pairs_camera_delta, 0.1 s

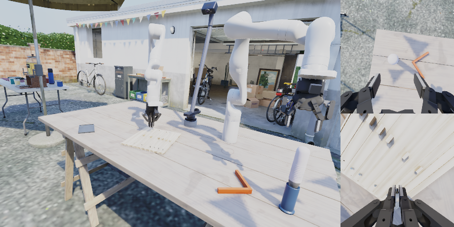R -123 66 1168, -8 95 31, -92 6 -40, 7. L 431 35 588, -22 98 -3, -87 -18 46, 71. Camera 466, 6 -96 -27

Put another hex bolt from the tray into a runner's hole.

R: position x=+55 y=+1 z=-2 rotation rx=+1.3 ry=+1.8 rz=+1.3 grip=+1
